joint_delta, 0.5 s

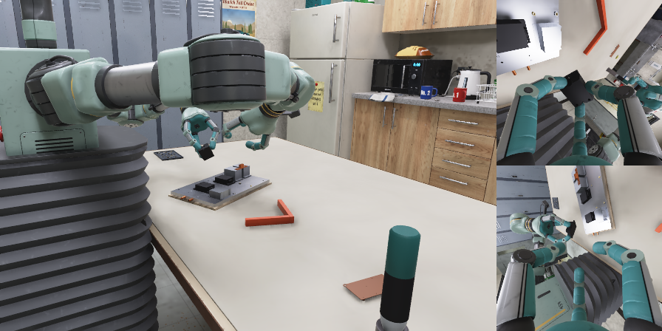R joints 108 66 -111 111 -48 60 -54, 435 -173 245, -1 84 -54, -53 -46 -72, 49, tips 0 -33 147, 29 16 146, -28 16 146. L joints 60 42 -57 119 -106 75 12, 423 25 167, -2 -77 -64, 84 -36 41, 38, tips 0 19 146, 27 -14 146, -28 -15 146. Torso joints 296. Base. Camera -10 -979 421, 48 83 -27, 87 -50 1

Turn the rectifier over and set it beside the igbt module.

R736444387507219739654501i500500500m500500500 L634476356525415583178485t500492497i489505496m511505496 B500500500
